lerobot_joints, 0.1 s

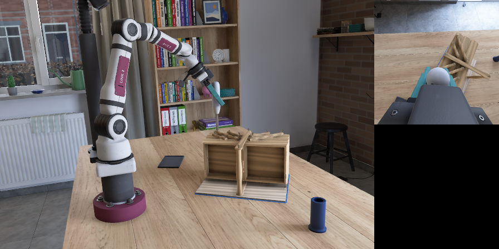R joints -35 12 100 -47 55 48, 433 183 296, 55 -10 -83, -17 -99 0, 33. Camera -18 -1036 523, 24 94 -23, 96 -26 -6
{"j1.pos": -34.6, "j2.pos": 12.3, "j3.pos": 100.1, "j4.pos": -46.7, "j5.pos": 54.7, "j6.pos": 47.9, "grip.pos": 42}

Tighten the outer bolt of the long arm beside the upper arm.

{"j1.pos": -34.4, "j2.pos": 12.6, "j3.pos": 100.5, "j4.pos": -46.1, "j5.pos": 54.0, "j6.pos": 48.3, "grip.pos": 1}
